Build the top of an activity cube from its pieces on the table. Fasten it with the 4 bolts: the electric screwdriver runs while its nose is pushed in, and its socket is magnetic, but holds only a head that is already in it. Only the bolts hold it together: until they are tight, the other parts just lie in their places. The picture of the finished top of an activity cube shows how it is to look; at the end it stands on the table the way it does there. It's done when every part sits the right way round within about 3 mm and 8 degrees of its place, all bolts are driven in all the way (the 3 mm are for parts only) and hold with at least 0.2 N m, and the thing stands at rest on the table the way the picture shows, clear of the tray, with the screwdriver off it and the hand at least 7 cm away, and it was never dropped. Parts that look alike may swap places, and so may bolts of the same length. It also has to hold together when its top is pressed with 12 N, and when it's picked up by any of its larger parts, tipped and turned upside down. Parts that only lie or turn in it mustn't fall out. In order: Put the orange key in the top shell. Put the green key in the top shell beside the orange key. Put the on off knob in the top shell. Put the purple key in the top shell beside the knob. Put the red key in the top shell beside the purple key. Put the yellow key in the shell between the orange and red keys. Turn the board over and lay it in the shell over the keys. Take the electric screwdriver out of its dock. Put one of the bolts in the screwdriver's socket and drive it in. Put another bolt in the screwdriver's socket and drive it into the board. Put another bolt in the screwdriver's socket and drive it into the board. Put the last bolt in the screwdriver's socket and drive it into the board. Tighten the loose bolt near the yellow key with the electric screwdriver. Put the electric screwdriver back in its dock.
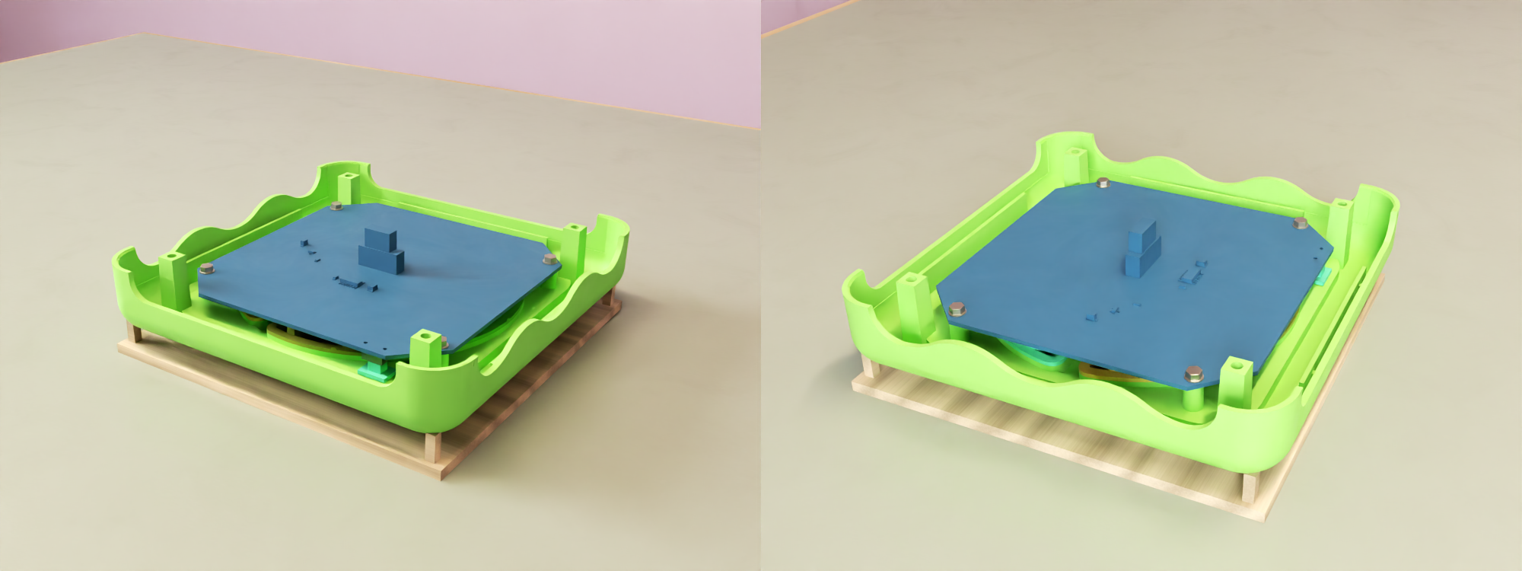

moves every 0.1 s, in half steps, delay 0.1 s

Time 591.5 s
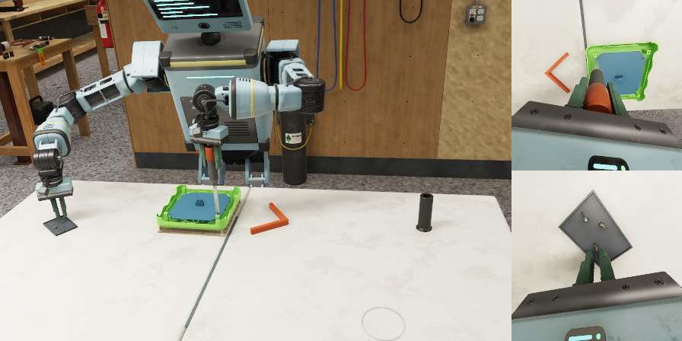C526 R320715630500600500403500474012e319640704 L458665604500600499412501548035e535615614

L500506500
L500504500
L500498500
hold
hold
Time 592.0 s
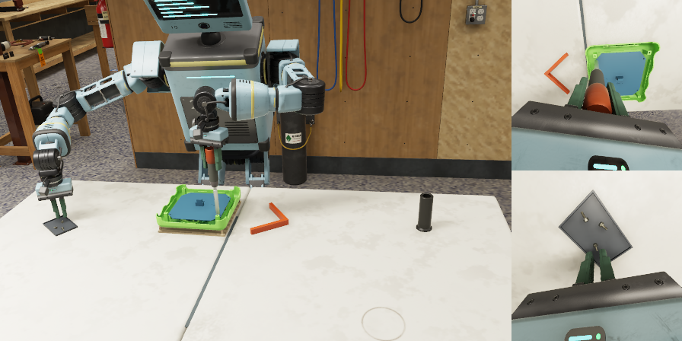C526 R320715630500600500403500474012e319639705 L459666604500600499412501548035e535616614

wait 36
L498500500
L496500503
L497502505
L497502505
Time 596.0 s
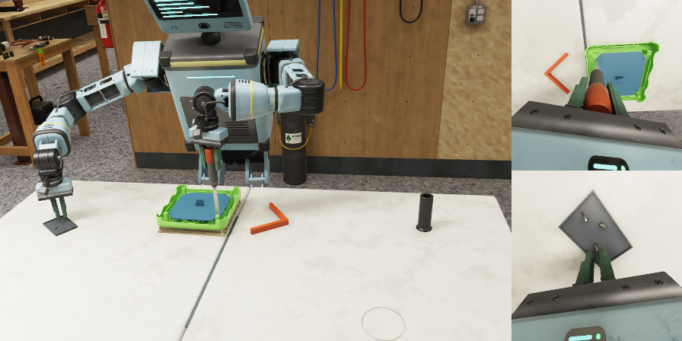C526 R320715630500600500403500474012e319639704 L458666604500600499412501548035e535616614

hold
L500498500
L501500496
hold
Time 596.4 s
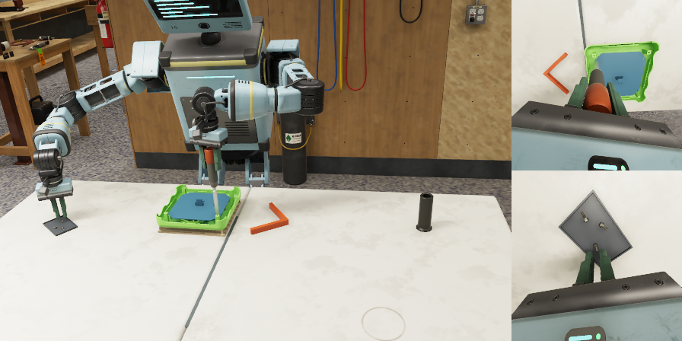C526 R320715630500600500403500474012e319640704 L458666605500600499412501548035e534616614

L503500495
L503500495
L503502495
L502502500
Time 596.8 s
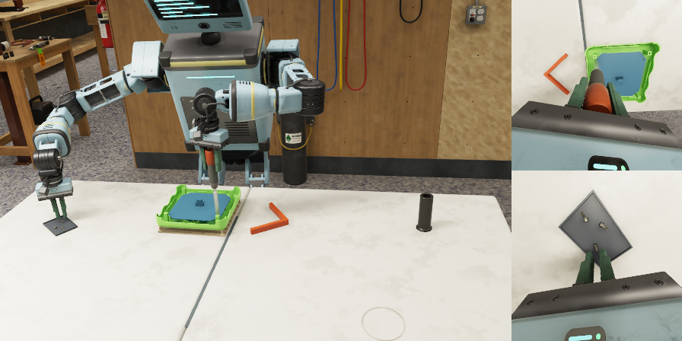C526 R320715630500600500403500474012e319640704 L458667604500600499412500548035e535617614

L501502506
L501504508
L501504508
L501502508
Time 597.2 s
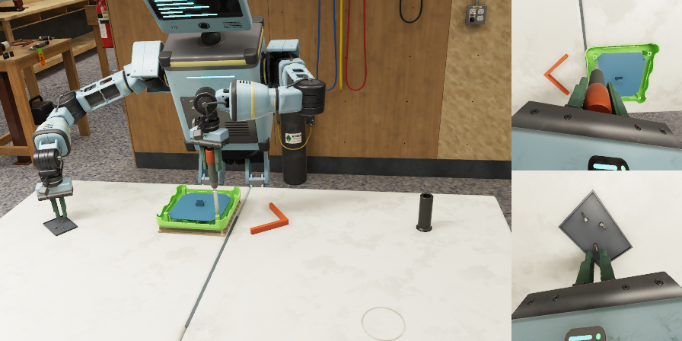C526 R320715630500600500403500474012e319640704 L458666604499600498412501548035e535617614

hold
L501502504
L498498498
hold
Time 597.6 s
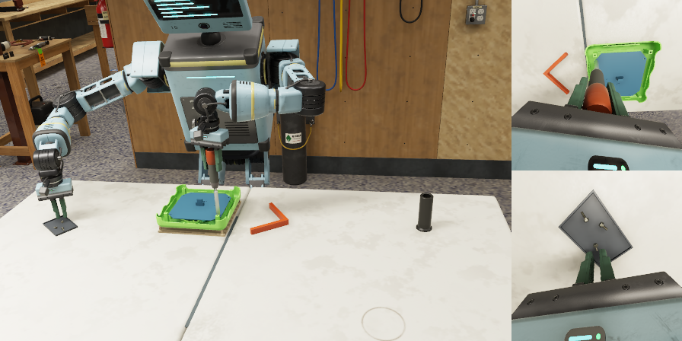C526 R320715630500600500403500474012e319640704 L459667605500600499412501548035e535617614

L500498498
L500500498
hold
L500500500
hold
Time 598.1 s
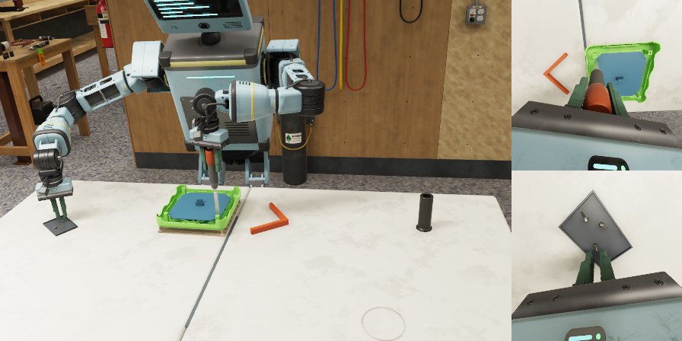C526 R320715630500600500403500474012e319639705 L458667604500600499412500548035e535617614

hold
hold
Le483600509
hold
hold
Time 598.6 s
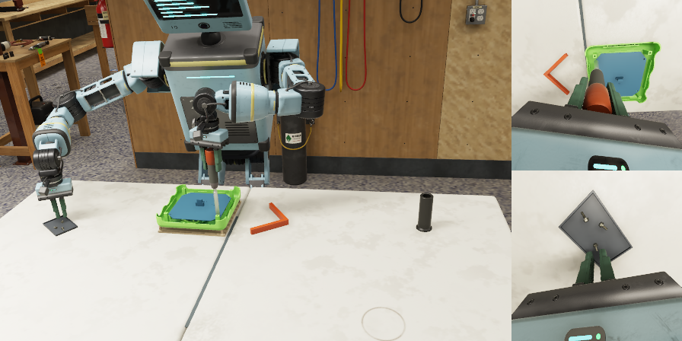C526 R320715630500600500403500474012e319639704 L458667604500600498413501549035e534624615

hold
hold
hold
hold
